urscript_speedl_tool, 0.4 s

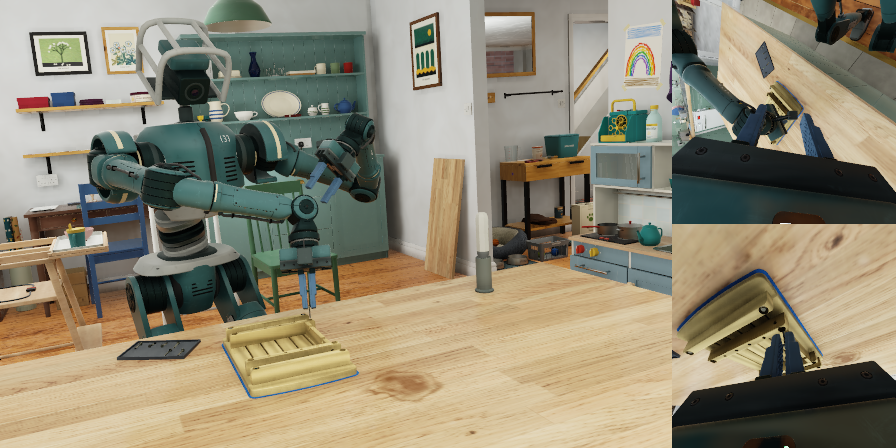R -87 371 1242, 2 91 -42, 100 -1 3, 6. L -56 157 1470, -56 71 -43, 57 70 43, 48. Base. Camera 447, -1 16 99, 100 8 0

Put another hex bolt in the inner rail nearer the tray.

speedl(in_tool([0.005, -0.004, 0.009, 0.00, 0.00, 0.00]), a=5) # right
rq_move(255) # right
speedl(in_tool([0.000, 0.000, 0.000, 0.00, 0.00, 0.00]), a=5) # left
rq_move(144) # left
set_base([0.000, 0.000, 0.000])
